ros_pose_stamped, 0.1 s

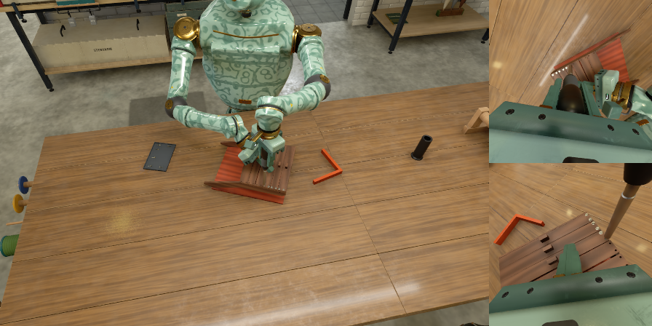R 573 134 91, 34 69 -64, 90 -44 0, 0. L 643 118 227, 0 0 -100, -76 -65 0, 34. Base. Camera 1370 120 1068, -64 -6 -77, -10 99 0
right_pose: {position: {x: 0.5735, y: 0.1337, z: 0.0915}, orientation: {x: -0.768, y: -0.479, z: -0.362, w: 0.224}}
right_gripper: {position: 0.0000}
left_pose: {position: {x: 0.6435, y: 0.1178, z: 0.2272}, orientation: {x: 0.907, y: -0.420, z: 0.000, w: 0.001}}
left_gripper: {position: 0.0341}
base: {forward: 0.0000, left: 0.0000, turn_left: 0.000}

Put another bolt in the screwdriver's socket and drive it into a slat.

right_pose: {position: {x: 0.5736, y: 0.1339, z: 0.0910}, orientation: {x: -0.768, y: -0.479, z: -0.361, w: 0.224}}
right_gripper: {position: 0.0039}
left_pose: {position: {x: 0.6429, y: 0.1190, z: 0.2275}, orientation: {x: 0.908, y: -0.420, z: 0.001, w: 0.002}}
left_gripper: {position: 0.0000}
base: {forward: 0.0000, left: -0.0001, turn_left: -0.001}
